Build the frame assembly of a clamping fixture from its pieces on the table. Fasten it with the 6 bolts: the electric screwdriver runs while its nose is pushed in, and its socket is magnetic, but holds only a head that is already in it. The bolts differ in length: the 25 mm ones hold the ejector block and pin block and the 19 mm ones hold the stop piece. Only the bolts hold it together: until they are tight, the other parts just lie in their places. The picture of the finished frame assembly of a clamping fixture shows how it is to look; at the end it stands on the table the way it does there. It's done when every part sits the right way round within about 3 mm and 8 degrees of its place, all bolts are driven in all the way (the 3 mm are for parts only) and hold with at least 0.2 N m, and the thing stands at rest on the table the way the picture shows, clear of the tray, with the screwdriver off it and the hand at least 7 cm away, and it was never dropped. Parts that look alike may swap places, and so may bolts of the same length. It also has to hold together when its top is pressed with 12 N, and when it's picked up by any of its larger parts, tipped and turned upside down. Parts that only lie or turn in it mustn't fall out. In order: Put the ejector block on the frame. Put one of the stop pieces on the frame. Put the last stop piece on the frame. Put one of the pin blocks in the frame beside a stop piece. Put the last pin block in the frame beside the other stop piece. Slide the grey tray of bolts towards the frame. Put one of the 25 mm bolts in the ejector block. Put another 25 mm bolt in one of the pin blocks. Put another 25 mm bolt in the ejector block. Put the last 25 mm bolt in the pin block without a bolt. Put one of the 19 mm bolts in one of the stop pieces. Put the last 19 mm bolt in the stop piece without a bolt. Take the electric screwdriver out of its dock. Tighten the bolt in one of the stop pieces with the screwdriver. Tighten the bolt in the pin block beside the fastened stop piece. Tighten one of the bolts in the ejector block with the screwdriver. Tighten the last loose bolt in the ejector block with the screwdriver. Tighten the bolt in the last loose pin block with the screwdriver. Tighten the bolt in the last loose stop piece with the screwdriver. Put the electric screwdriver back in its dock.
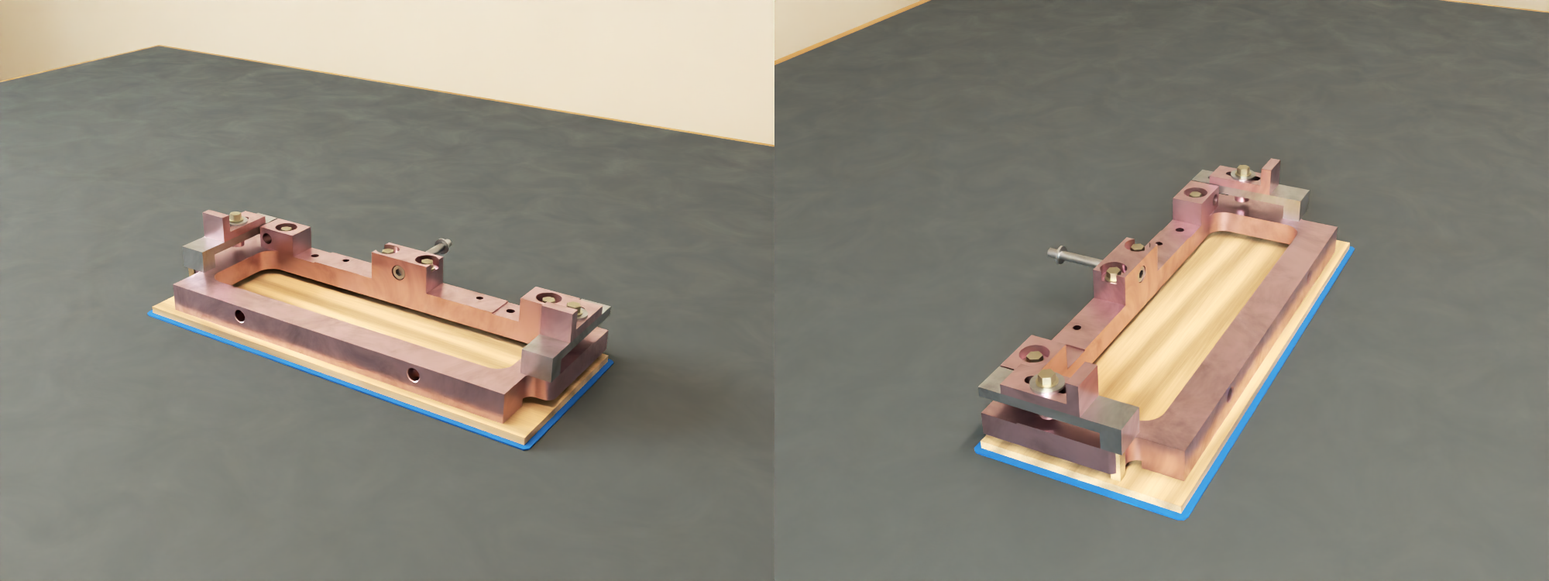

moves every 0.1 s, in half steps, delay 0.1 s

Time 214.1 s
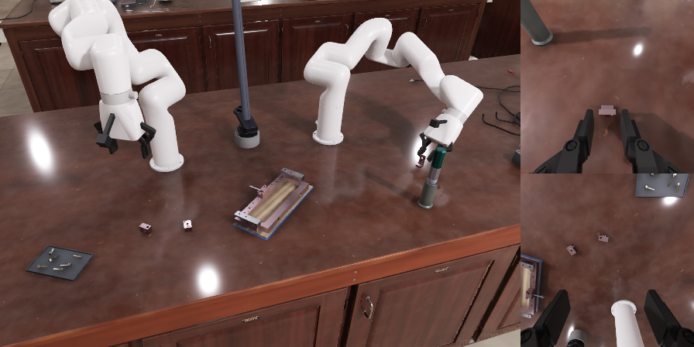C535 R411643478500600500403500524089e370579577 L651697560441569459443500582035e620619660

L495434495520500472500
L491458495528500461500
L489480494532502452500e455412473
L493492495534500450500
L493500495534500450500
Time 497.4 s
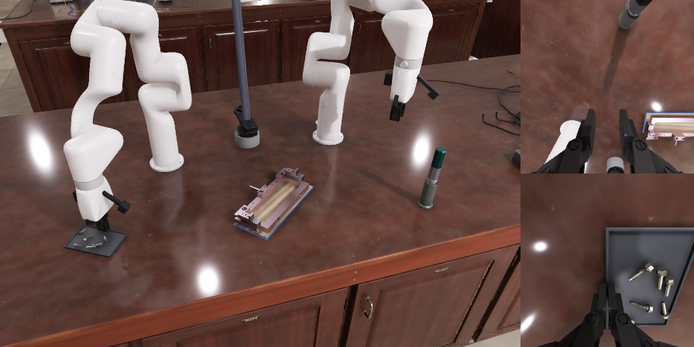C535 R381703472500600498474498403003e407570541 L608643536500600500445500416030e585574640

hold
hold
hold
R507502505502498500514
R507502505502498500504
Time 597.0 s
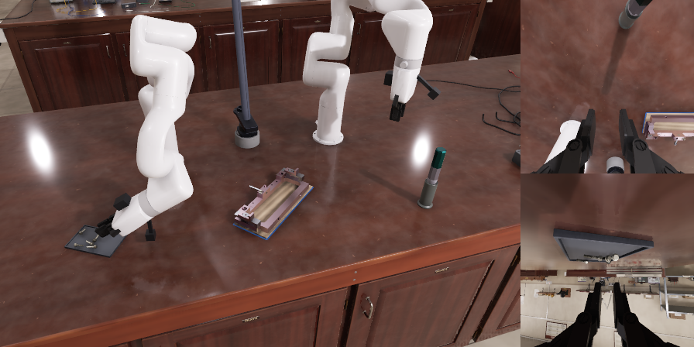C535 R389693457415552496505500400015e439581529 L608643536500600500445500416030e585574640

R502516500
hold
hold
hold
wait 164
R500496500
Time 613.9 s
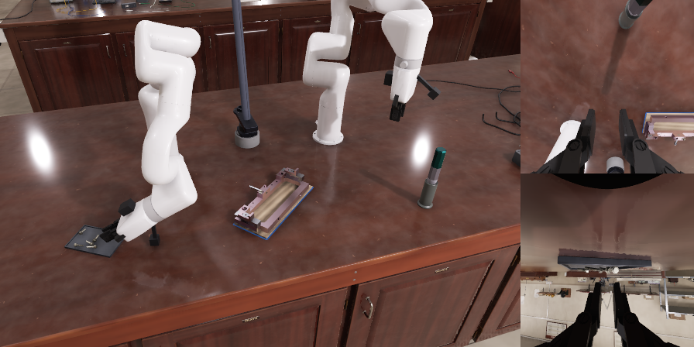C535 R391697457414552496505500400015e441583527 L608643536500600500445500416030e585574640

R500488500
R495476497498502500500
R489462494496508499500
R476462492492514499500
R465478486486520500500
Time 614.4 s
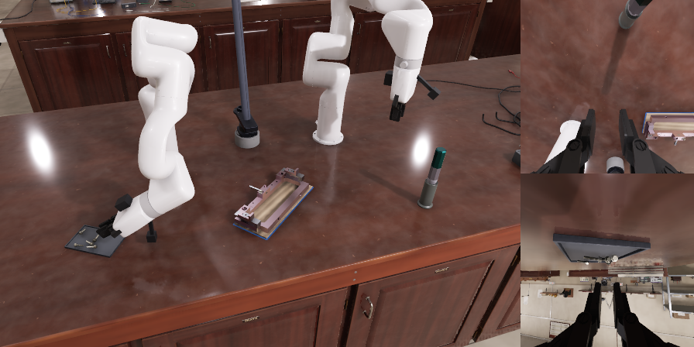C535 R389691456415552498501498400015e439581529 L608643536500600500445500416030e585574640

R462506490486522502500
R466526490488518502500
R479536493494512501500
R489532498
R500520498
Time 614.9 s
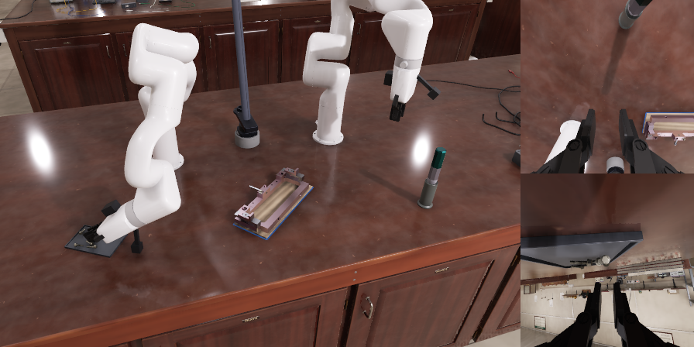C535 R381694454414551506486488402015e439585523 L608643536500600500445500416030e585574640

hold
hold
hold
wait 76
R500504500498498500500
R500512500498496500500
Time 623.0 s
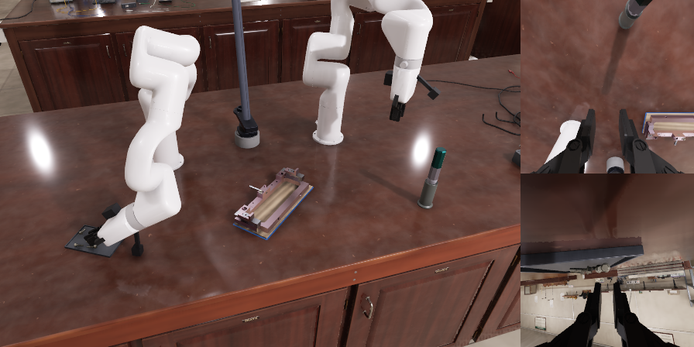C535 R381696453414551506486488402015e440587522 L608643536500600500445500416030e585574640

R500518500
R500522500
R500518498
R498516500
R500508498498500498500
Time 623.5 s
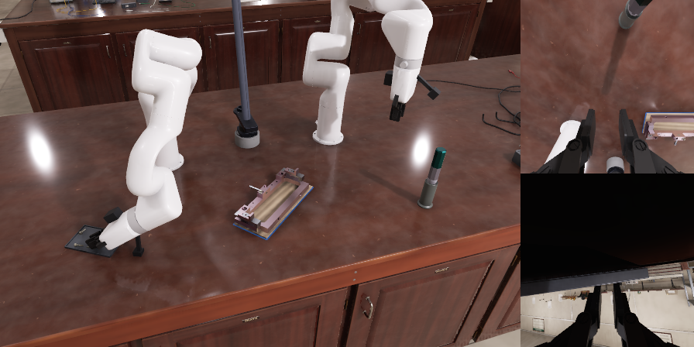C535 R381701454414551504488488401015e442589520 L608643536500600500445500416030e585574640

hold
hold
R500500500500500500492
R500500500500500500485
hold
hold
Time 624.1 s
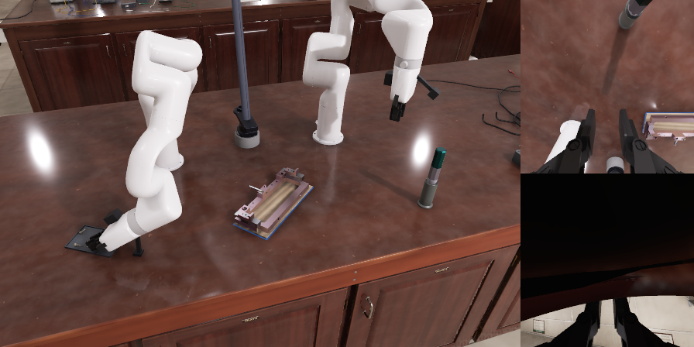C535 R381702453414551504488487402012e442590520 L608643536500600500445500416030e585574640

hold
hold
hold
hold
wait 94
R500494500
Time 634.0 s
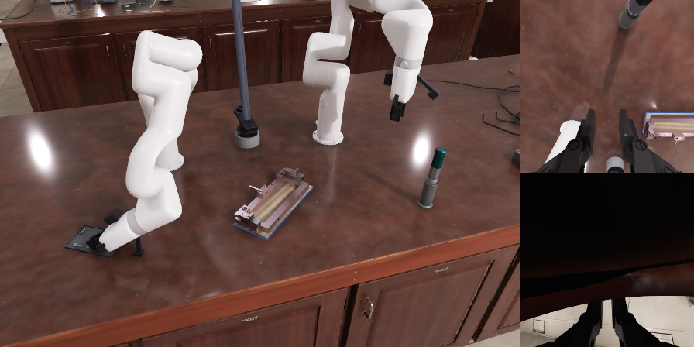C535 R381702453414551504488487402011e442590520 L608643536500600500445500416030e585574640

R500482500
R508460501500500498500
R521438507499502492500
R543434515495506485500
R567454525494510475500
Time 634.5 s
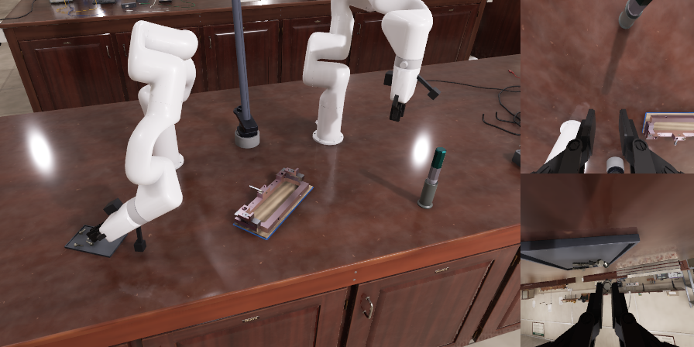C535 R384692454417555503487486402011e439584525 L608643536500600500445500416030e585574640

R589476532492510467500
R593490533492510463500
R593496533491512461500
R595500533492512463500
R597498532492510463500
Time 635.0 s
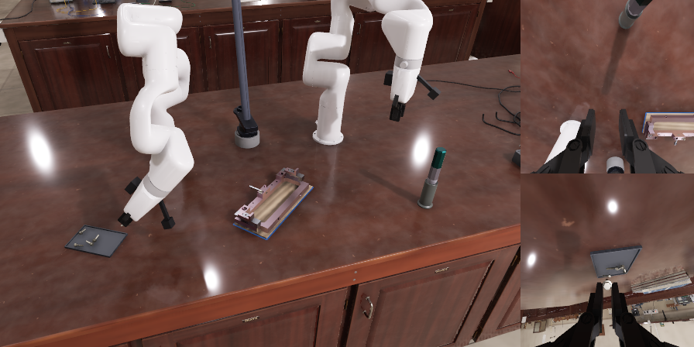C535 R407687462437578505473484405011e428572539 L608643536500600500445500416030e585574640

R599498534491510461500
R597496532489510461500
R597498532489510461500
R597496532489508461500
R592496531489508461500
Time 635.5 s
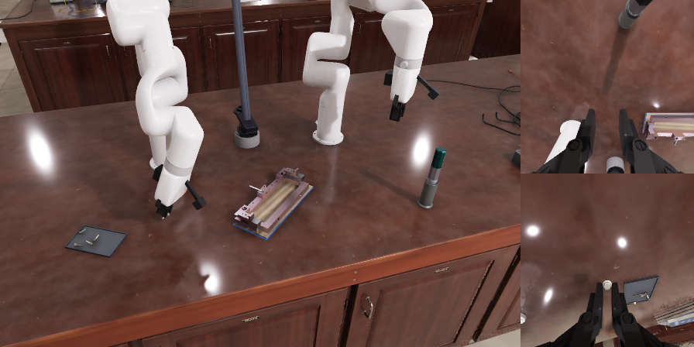C535 R432686471467594501461487409011e418568550 L608643536500600500445500416030e585574640

R594494531487508462500
R593492533487508462500
R597492532487506462500
R600494530487506462500
R602496529485506462500
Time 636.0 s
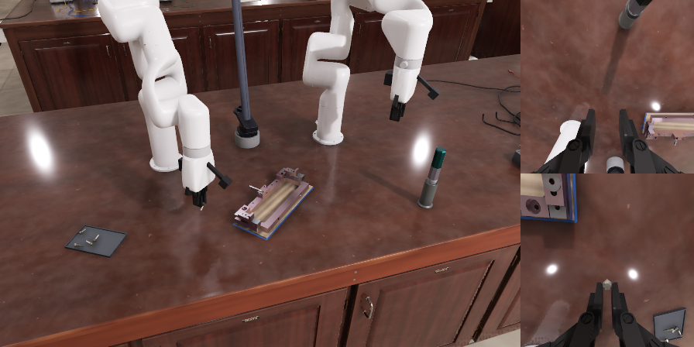C535 R457684479500600491451492413011e410566558 L608643536500600500445500416030e585574640

R601494532485506462500
R595500533485504462500
R586512528486502466500
R560526520490502475500
R530532507494502487500
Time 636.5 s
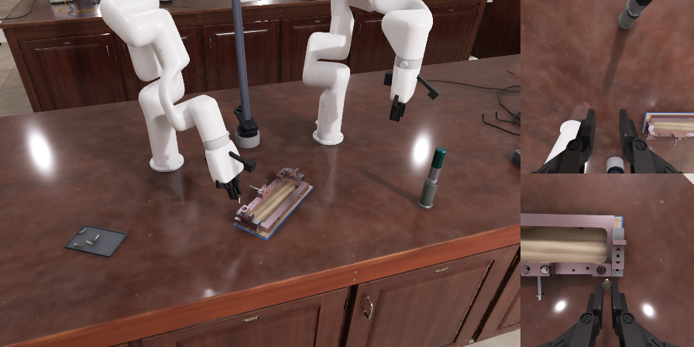C535 R482684487530593479447498415011e410566559 L608643536500600500445500416030e585574640

R508526501
R500516498498502500500
hold
R500502500
hold
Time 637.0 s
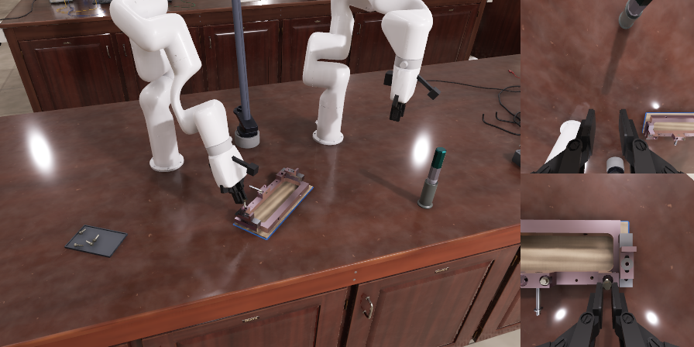C535 R484689487533592477446498416011e417567556 L608643536500600500445500416030e585574640

hold
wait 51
R498502498
R498506498
R498510498
R500510498
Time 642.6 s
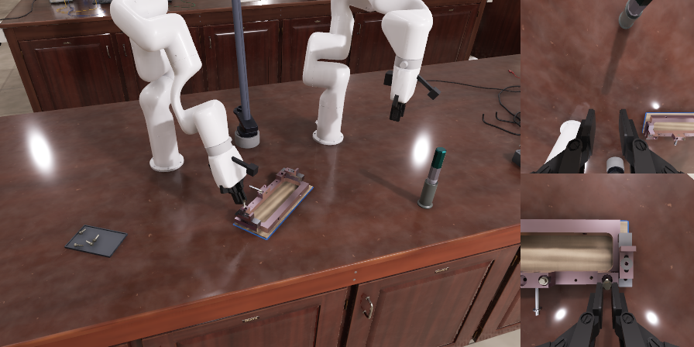C535 R484689487533592477446499416011e418567556 L608643536500600500445500416030e585574640

R498510498
R500508500
R500508502
R502506500
hold
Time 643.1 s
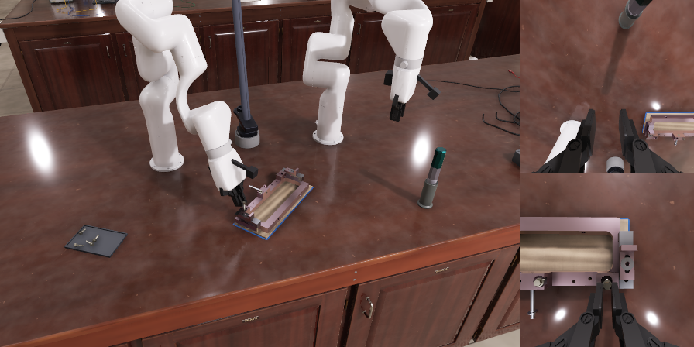C535 R484691487533591477446498416011e422567556 L608643536500600500445500416030e585574640

R500502500
hold
hold
hold
hold
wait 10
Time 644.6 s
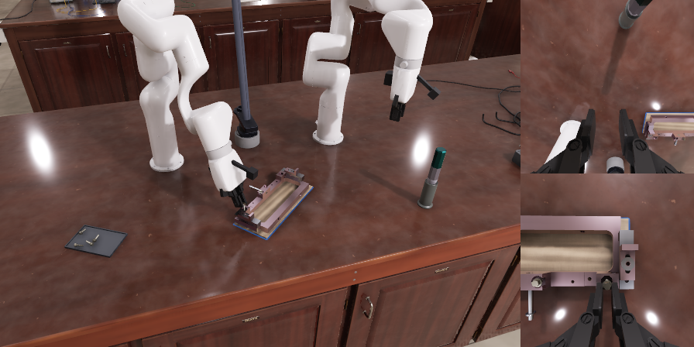C535 R483692487533592477446498416011e423568556 L608643536500600500445500416030e585574640

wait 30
R500504500
R500506500
R500508500
R502506500500500500514
R500504500500500500505
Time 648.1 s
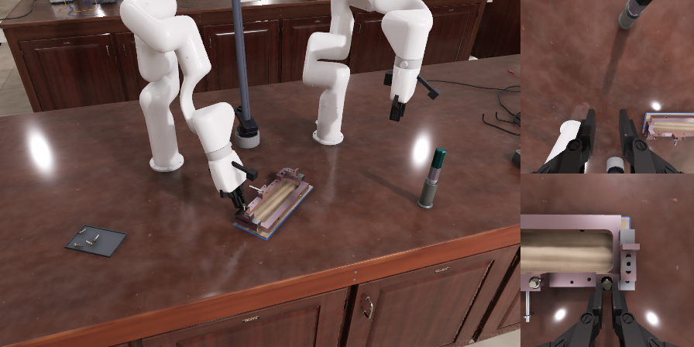C535 R483693487533592477446499416011e424568555 L608643536500600500445500416030e585574640

R500502500
hold
hold
hold
hold
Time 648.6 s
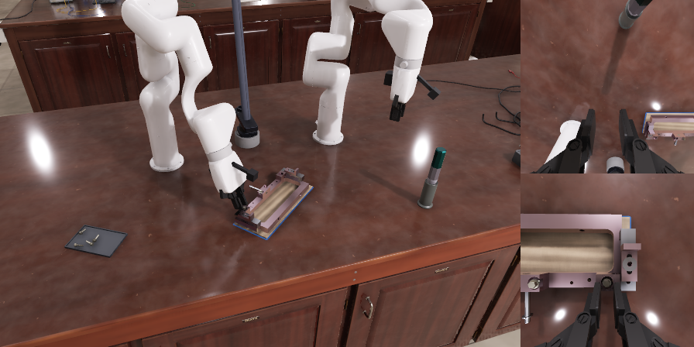C535 R484694487533592477446498416016e425568555 L608643536500600500445500416030e585574640

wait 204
R500492498
R500480498
R497470496
R492466501502500502500
R487464498503500504500
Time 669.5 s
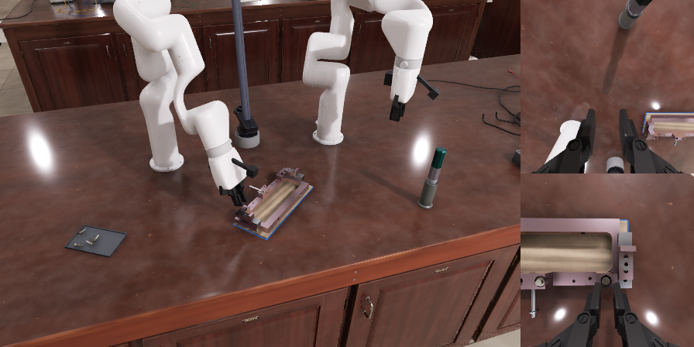C535 R483689487533592477446498416016e420567556 L608643536500600500445500416030e585574640

R486464498503500504500
R479466495505500507500
R451472486513500516500
R423480475518500525500
R406492469521500531500
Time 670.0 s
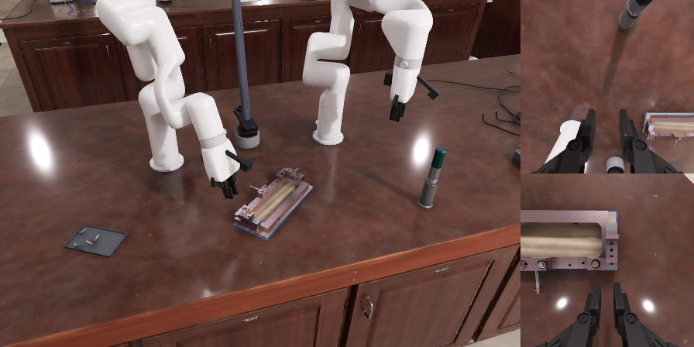C535 R475681484524596482445498416016e407566560 L608643536500600500445500416030e585574640

R402500472522500533500
R403504468522500533500
R405504465522502533500
R408504469524502532500
R408502471524502532500
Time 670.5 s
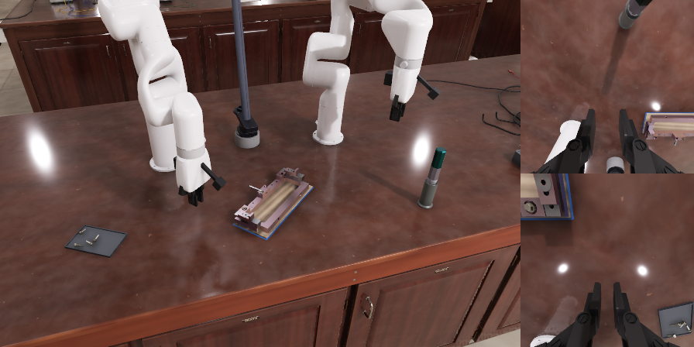C535 R450681477495600501445498417016e410566558 L608643536500600500445500416030e585574640

R406502471524500532500
R406502471522500533500
R406502469521502531500e554518448
R405504467522502533500
R407504467522500533500
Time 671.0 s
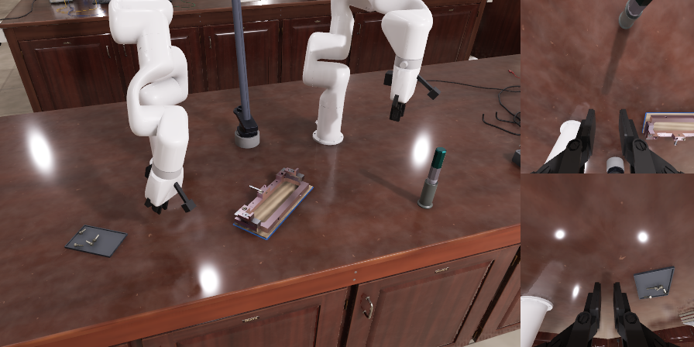C535 R424682469468592521444499417016e421569546 L608643536500600500445500416030e585574640

R411504468522500533500
R409504469524500532500
R409502469524500532500
R410502471521502531500
R408504471519502531500
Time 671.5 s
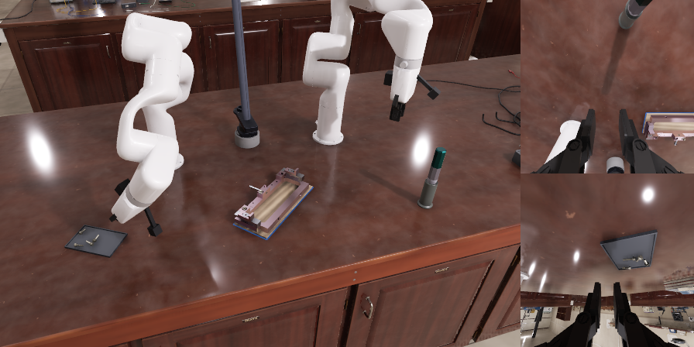C535 R400682461444573538444500417016e434579530 L608643536500600500445500416030e585574640

R412512472519500531500
R423526475519500527500
R447546485513500518500
R470558493506500511500
R491554495
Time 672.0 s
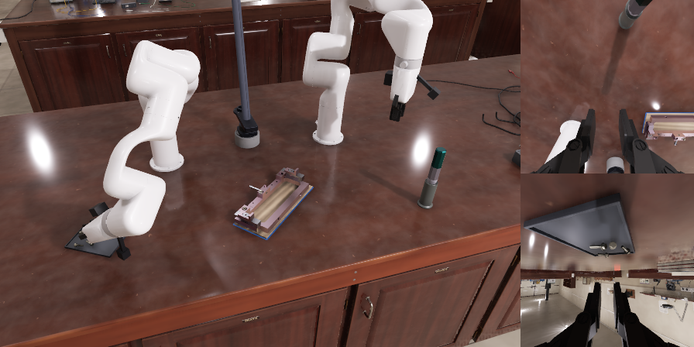C535 R381689455431553549443500418016e440596513 L608643536500600500445500416030e585574640

R500534498
R500514498
hold
hold
hold
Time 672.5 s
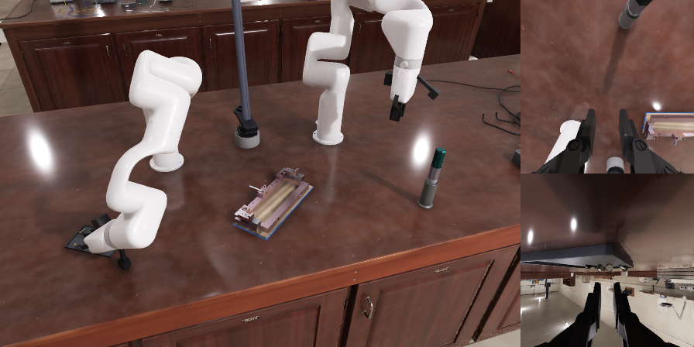C535 R381696454430552549443499418016e442601509 L608643536500600500445500416030e585574640

hold
hold
R500500500502500500500
hold
hold
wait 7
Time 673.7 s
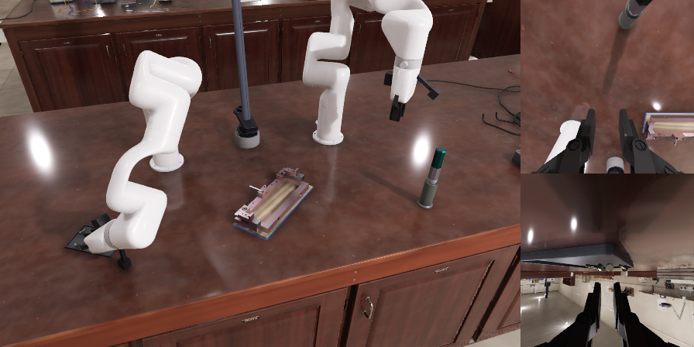C535 R381696454430552549443500418016e442601509 L608643536500600500445500416030e585574640

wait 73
R498504500
R498512500
R498520500
R500522500
R498520500
R498516500
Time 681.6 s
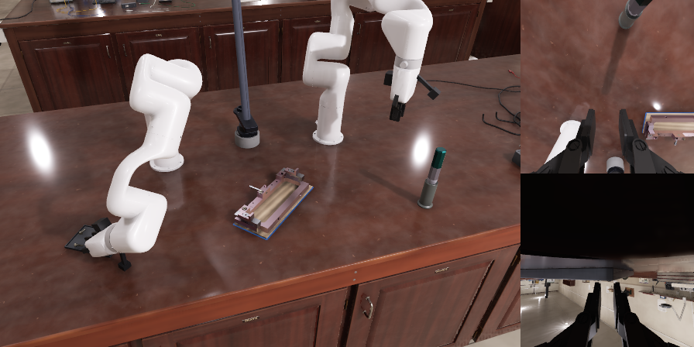C535 R380700455430551549443500418016e442603508 L608643536500600500445500416030e585574640

R498510498
R493504497
R490502500
R490500504
R491500506
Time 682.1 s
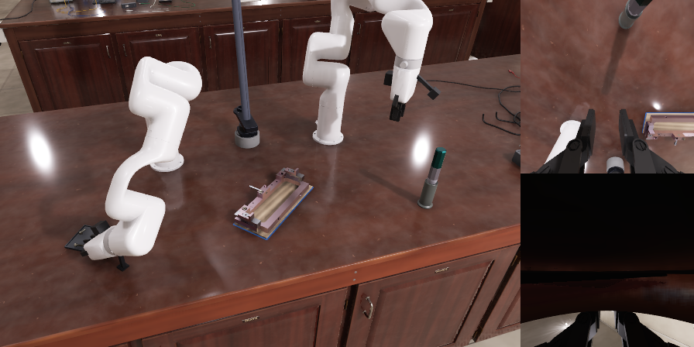C535 R379702454430552549443500418016e441605507 L608643536500600500445500416030e585574640

R491502508
R493502507
hold
hold
R500502500
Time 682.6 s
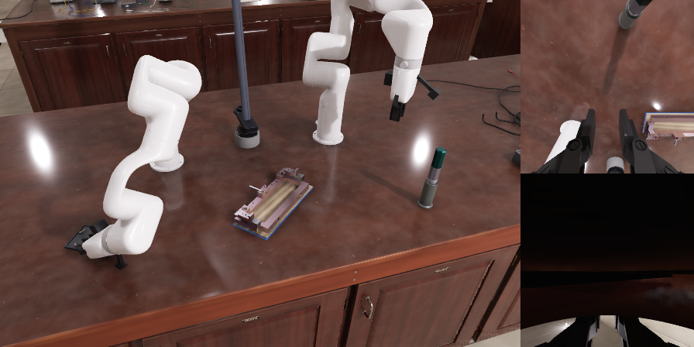C535 R377702456430551549443500418016e441604507 L608643536500600500445500416030e585574640

R500502500500500500484
R500498500
hold
hold
R500504500
hold
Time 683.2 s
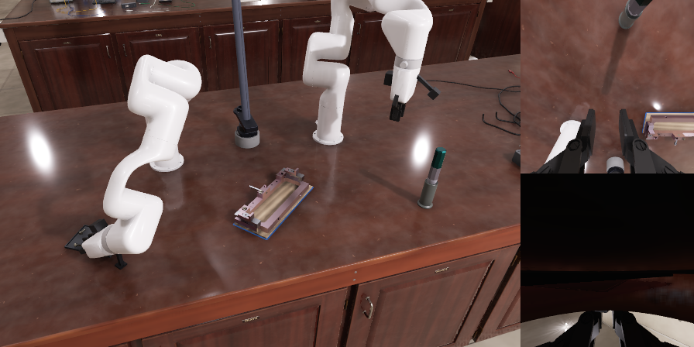C535 R377702456430551549443500418011e441604507 L608643536500600500445500416030e585574640

hold
hold
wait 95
R502498500
R502486500
R506466501498496498500
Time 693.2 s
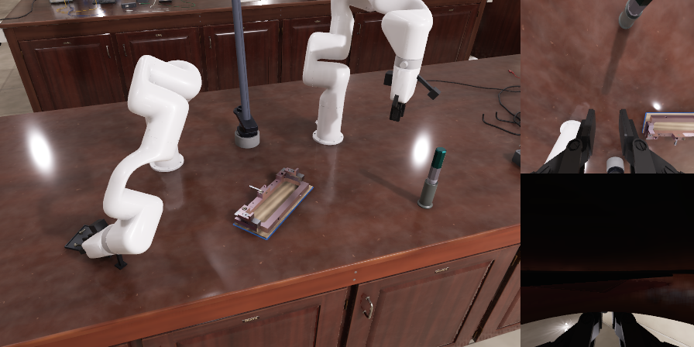C535 R377702456430551549443500418011e441604507 L608643536500600500445500416030e585574640

R515442504495490495500
R530436511494480487500
R550448518490466479500
R563474524487454474500
R571492526489450471500
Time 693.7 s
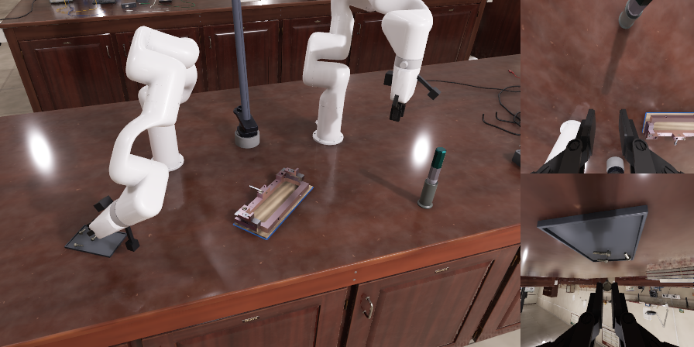C535 R385689458429562532460500408011e440588520 L608643536500600500445500416030e585574640

R569496527491450469500
R572498528495450468500
R574498528496450466500
R569500527501452467500
R569498525505452467500
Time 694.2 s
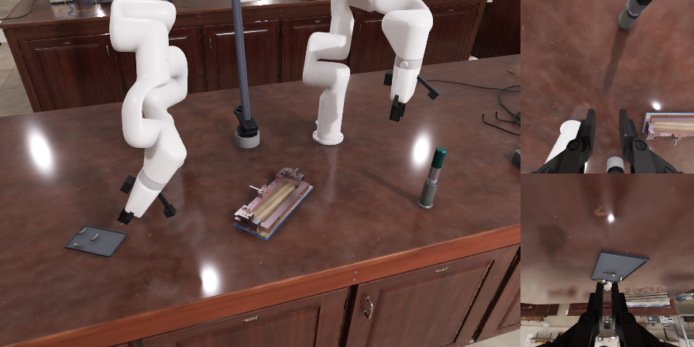C535 R404688466443582497505499400011e423570545 L608643536500600500445500416030e585574640

R573496526507450468500
R574494528509450470500
R574496528511452472500
R574496528513452471500
R572494530516450475500
